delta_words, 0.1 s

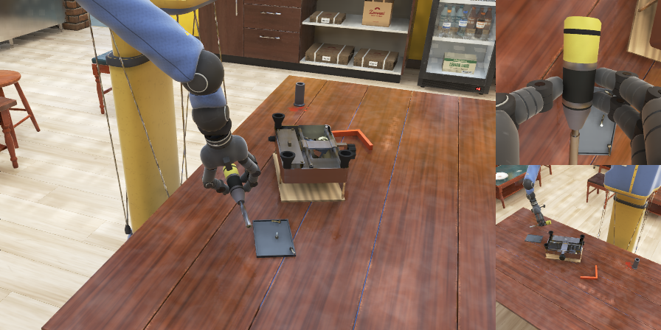R -29 634 1043, 18 90 39, 95 -27 19, 31, tips 0 -27 177, 15 26 178, -15 26 178. Base. Camera 757, 0 48 87, 100 -1 0

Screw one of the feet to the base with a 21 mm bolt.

R left 26 down 8 away 2 tipnear 7 cw 2 tipleft 6 close 15t500523491i500483494m500483494 B500500500
